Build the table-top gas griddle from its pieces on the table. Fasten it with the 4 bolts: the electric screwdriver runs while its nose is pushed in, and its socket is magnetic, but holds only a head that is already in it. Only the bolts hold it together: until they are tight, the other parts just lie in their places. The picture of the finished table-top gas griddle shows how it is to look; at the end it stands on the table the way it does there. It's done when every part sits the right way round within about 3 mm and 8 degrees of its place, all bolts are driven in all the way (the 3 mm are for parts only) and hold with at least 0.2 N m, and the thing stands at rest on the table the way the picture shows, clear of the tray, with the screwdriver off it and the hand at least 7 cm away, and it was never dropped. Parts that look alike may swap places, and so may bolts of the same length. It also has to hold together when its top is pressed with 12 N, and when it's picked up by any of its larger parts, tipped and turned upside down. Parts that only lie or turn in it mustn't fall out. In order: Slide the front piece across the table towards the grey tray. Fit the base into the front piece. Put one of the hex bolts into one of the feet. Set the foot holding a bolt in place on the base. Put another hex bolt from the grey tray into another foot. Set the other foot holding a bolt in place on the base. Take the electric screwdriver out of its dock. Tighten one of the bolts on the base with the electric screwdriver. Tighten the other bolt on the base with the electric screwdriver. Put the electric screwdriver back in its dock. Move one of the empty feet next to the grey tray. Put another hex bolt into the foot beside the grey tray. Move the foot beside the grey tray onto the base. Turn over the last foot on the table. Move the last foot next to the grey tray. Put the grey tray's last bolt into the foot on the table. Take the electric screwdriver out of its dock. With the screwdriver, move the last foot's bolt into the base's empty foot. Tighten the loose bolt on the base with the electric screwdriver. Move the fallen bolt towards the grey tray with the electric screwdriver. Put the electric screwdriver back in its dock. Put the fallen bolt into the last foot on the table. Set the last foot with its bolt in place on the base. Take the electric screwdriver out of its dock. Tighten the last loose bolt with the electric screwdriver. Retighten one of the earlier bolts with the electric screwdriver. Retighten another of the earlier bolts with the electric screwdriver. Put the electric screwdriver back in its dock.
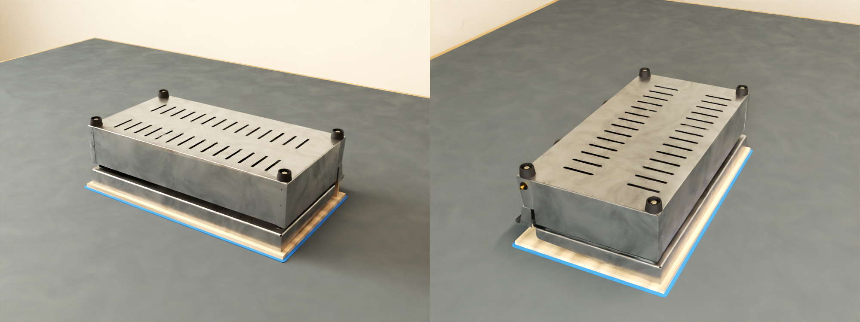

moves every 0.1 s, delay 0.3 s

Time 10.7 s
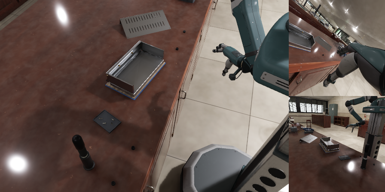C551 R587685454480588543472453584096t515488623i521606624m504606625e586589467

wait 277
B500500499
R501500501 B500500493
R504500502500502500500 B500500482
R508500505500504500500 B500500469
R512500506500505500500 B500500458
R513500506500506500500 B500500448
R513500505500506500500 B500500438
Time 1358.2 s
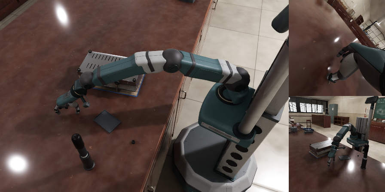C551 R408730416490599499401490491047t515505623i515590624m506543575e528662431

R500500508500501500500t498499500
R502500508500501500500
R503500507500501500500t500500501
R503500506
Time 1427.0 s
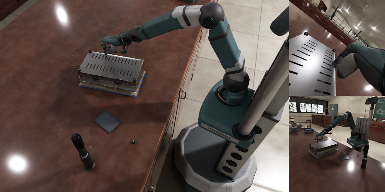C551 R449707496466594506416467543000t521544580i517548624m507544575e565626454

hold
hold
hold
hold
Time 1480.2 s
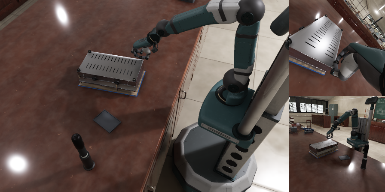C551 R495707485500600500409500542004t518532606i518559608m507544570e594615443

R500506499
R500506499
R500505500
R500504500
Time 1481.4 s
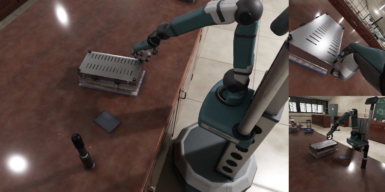C551 R496711485500600500410500543004t518533606i518559608m507544570e593615443

R500500500
hold
hold
Rt500501499
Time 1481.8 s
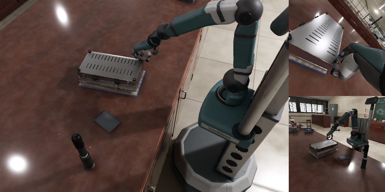C551 R496711485500600500410500543004t517532606i518559608m507544570e593615443

Rt500502499
hold
hold
hold
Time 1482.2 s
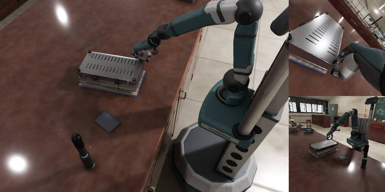C551 R496711485500600500410500543004t517532607i518558608m507544570e593615443

hold
hold
hold
hold
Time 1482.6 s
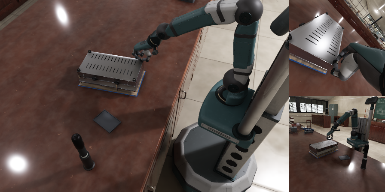C551 R496711485500600500410500543003t517533606i518558608m507544570e593615443

hold
hold
hold
hold
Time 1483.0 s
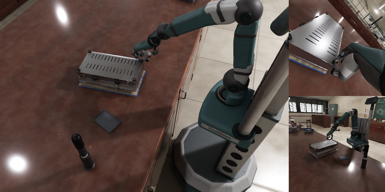C551 R496711485500600500410500543003t517533606i518558608m507544570e593615443

hold
hold
hold
hold
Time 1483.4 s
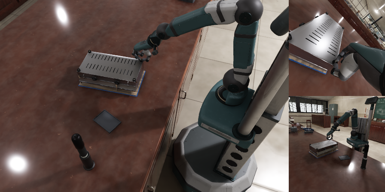C551 R496711485500600500410500543003t517533606i518558607m507544570e593615443

hold
hold
hold
hold
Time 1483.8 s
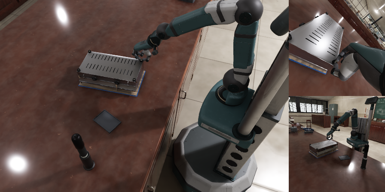C551 R496711485500600500410500543002t517533606i518557607m507544570e593615443

Ri500499500
hold
hold
Ri500499500
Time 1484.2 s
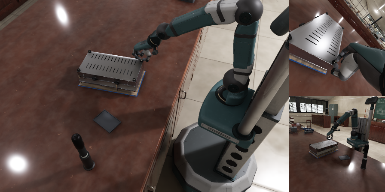C551 R496711485500600500410500543002t517534606i519557607m507544570e593615443

hold
Rt500501500
hold
hold
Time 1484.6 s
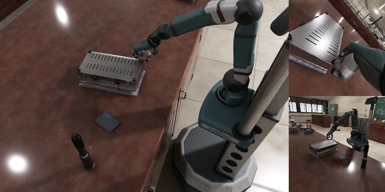C551 R496711485500600500410500543002t517534606i519557608m507544570e593615443

Ri500498500
hold
Rt500502499i500498499
hold
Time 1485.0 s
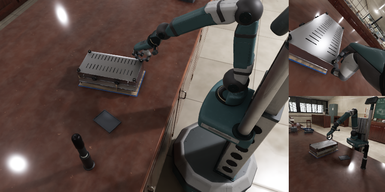C551 R496711485500600500410500543001t517534606i519557608m507544570e593615443

hold
hold
hold
hold
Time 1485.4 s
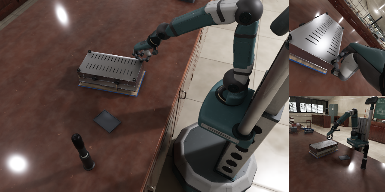C551 R496711485500600500410500543000t517535606i519556608m507544570e593615443

hold
hold
hold
hold
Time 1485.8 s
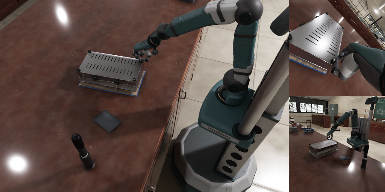C551 R496711485500600500410500543000t517536605i519555607m507544570e593615443

hold
Rt500500501
hold
hold
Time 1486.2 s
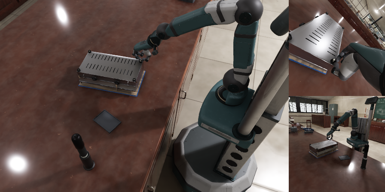C551 R496711485500600500410500543000t517536605i519555607m507544570e593615443

Rt500501500i500499500
hold
hold
Ri500499500
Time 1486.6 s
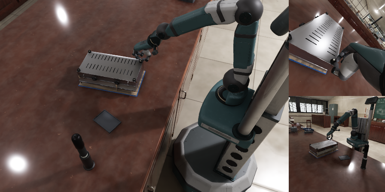C551 R496711485500600500410500543000t517536606i519555607m507544570e593615443

hold
hold
Rt500501500
Ri500499500
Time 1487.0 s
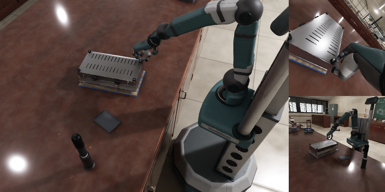C551 R496711485500600500410500543000t517537606i519554607m507544570e593615443

hold
hold
Rt500501500
hold
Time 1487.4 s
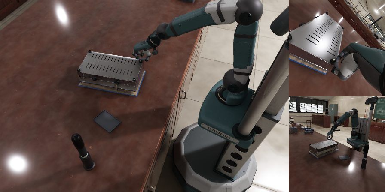C551 R496711485500600500410500543000t517537606i519553607m507544570e593615443

Ri500499500
hold
Rt500501500
hold
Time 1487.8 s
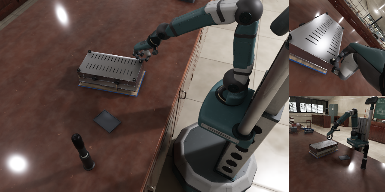C551 R496711485500600500410500543000t517538606i519552607m507544570e593615443

hold
Ri500499499
Rt500501500
hold
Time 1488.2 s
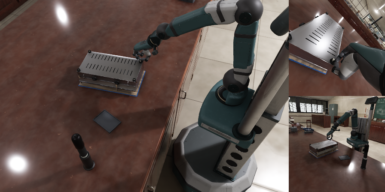C551 R496711485500600500410500543000t518539606i519552608m507544570e593615443

Ri500499500
hold
hold
Rt500501500
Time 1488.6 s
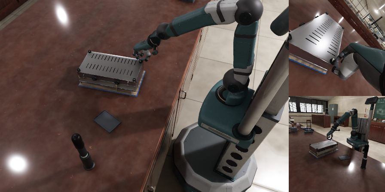C551 R496711485500600500410500543000t517539606i519551607m507544570e593615443

hold
Rt500502499
Ri500499499
hold
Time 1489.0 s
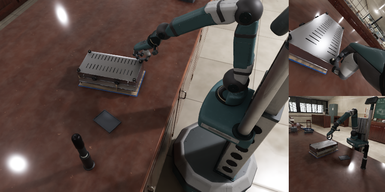C551 R496711485500600500410500543000t517539606i519551608m507544570e593615443

hold
Ri500499500
hold
hold
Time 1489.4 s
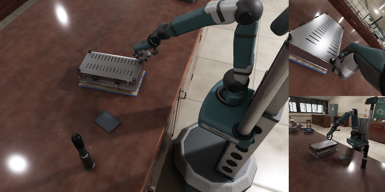C551 R496711485500600500410500543000t517540606i519551607m507544570e593615443

hold
hold
hold
hold
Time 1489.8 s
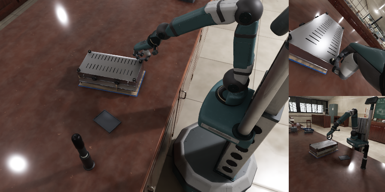C551 R496711485500600500410500543000t517539606i519550607m507544570e593615443

R501499501t501499500i500502500m500500501
Ri500503500m499500502
R501499501t500488502i498516501m499500504
R501499501t500487501i498516501
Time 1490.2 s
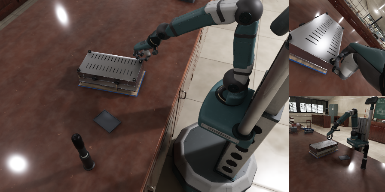C551 R496711485500600500410500543000t517540606i519551607m507544570e593615443

R501496502m500500502
R501494502500501500500
R500490501
R500487500
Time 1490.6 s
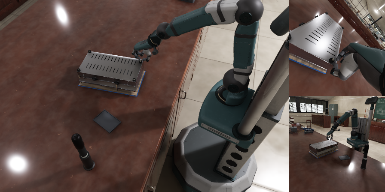C551 R497710486500600500410500543013t518528607i518567608m506544574e594615443

R500484500
R501482501
R501482501
R500482500
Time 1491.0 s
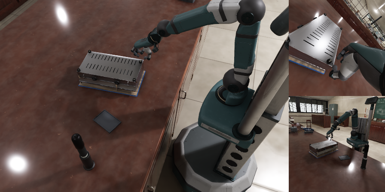C551 R497706486500600500410500544015t518526607i517568608m506544574e596615442

R499485500
R500488500
R500493500
R500497500
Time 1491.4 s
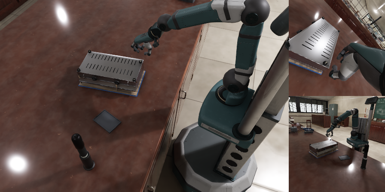C551 R497698486500600500410500544015t518526607i517568608m506544574e599614441

hold
hold
hold
hold
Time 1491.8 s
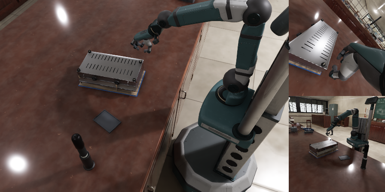C551 R497696486500600500410500544015t518526607i517568608m506544574e599614440

hold
hold
hold
hold
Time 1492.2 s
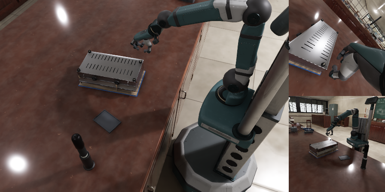C551 R497696486500600500410500544015t518526607i517568608m506544574e599614440

hold
hold
hold
hold
